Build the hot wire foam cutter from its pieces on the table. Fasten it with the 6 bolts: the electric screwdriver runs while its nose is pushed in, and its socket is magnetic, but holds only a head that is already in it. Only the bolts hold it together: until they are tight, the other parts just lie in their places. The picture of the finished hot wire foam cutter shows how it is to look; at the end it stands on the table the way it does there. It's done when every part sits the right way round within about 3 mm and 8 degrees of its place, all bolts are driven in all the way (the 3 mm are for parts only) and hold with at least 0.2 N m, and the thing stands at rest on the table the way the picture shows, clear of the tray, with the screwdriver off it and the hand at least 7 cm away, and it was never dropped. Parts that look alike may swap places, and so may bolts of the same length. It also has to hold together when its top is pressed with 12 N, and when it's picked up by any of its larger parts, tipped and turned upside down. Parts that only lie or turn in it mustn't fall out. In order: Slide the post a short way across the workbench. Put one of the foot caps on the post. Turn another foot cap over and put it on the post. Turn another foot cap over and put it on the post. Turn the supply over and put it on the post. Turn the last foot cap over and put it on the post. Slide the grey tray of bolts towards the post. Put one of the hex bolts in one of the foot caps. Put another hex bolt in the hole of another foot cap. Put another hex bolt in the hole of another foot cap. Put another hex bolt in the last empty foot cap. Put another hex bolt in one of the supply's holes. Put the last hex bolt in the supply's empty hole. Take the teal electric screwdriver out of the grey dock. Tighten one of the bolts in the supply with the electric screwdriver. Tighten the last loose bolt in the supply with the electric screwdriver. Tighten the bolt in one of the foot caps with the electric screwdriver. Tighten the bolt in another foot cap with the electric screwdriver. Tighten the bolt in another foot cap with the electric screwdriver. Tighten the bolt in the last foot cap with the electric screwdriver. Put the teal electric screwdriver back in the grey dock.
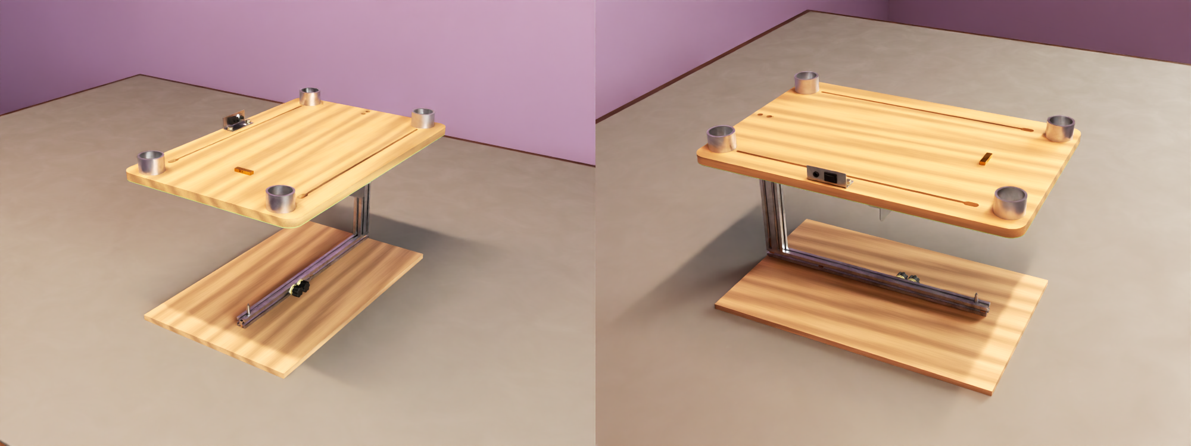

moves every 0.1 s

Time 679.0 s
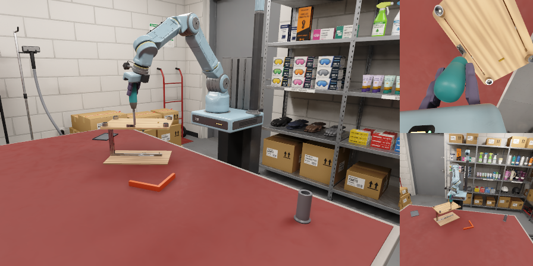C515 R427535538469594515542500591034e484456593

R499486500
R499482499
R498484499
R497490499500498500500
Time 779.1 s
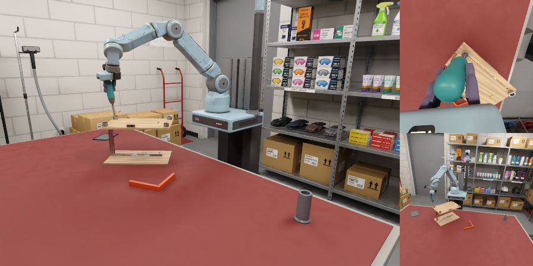C515 R390536580485597519561494579034e463460612

hold
R500503500
hold
hold
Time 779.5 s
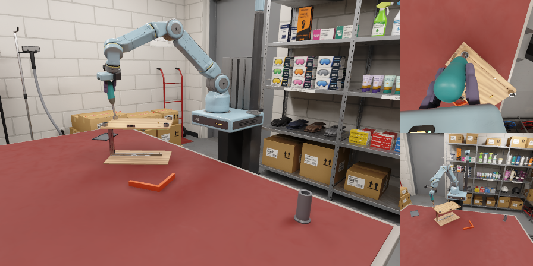C515 R390536580485597519561494579034e463460612

hold
hold
hold
hold
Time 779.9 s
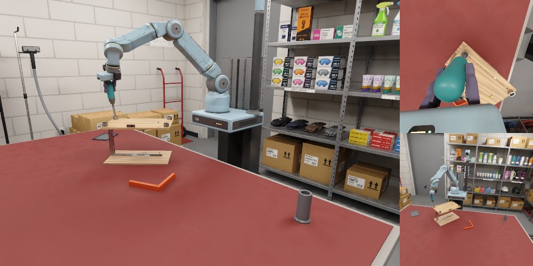C515 R390536580485597519561494579034e463460612

hold
hold
R499502500
R499499500
